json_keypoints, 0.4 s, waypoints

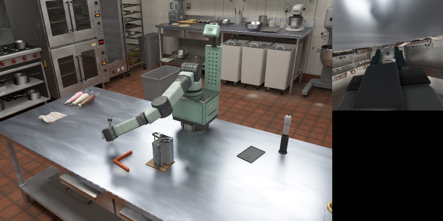R 471 -348 59, -55 -69 -47, 79 -62 -1, 38. Camera 1507 891 947, -72 -54 -43, -59 81 -4
{"arm": {"points": [537.1, -265.1, 114.9, 448.3, -330.3, 59.3, 493.8, -366.1, 58.6]}}

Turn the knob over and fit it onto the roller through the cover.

{"arm": {"points": [509.2, -154.9, 248.3, 447.2, -202.7, 154.2, 489.5, -224.9, 149.9]}}
